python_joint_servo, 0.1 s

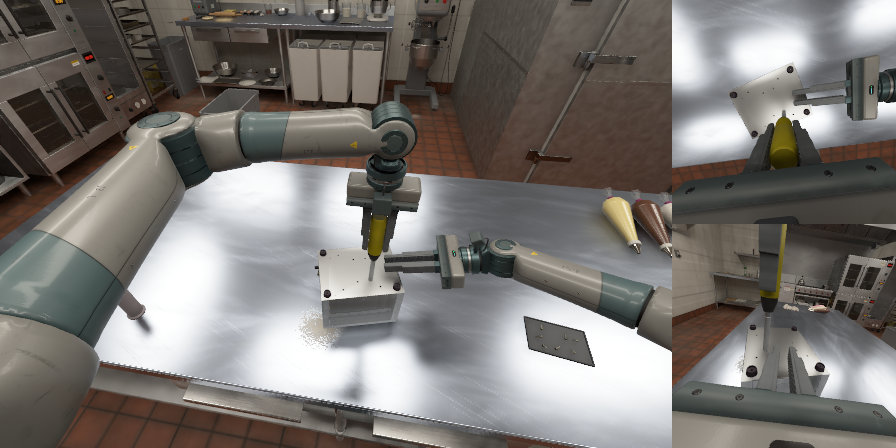R joints 60 42 -88 85 -21 42 -103, 608 -50 181, -1 97 -25, 100 0 0, 15. L joints 88 16 -86 99 -91 94 83, 569 -8 289, 0 0 -100, 0 -100 0, 33. Torso joints 783. Camera 137 11 752, 71 11 -69, 15 -99 0
right.servo_j([1.056, 0.736, -1.539, 1.481, -0.367, 0.742, -1.803])
right.gripper.move(0.015)
left.servo_j([1.539, 0.271, -1.497, 1.724, -1.595, 1.641, 1.450])
left.gripper.move(0.033)
torso.move(0.783)

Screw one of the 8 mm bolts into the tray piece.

right.servo_j([1.056, 0.735, -1.539, 1.480, -0.367, 0.743, -1.803])
left.servo_j([1.535, 0.272, -1.499, 1.725, -1.598, 1.637, 1.450])
left.gripper.move(0.023)
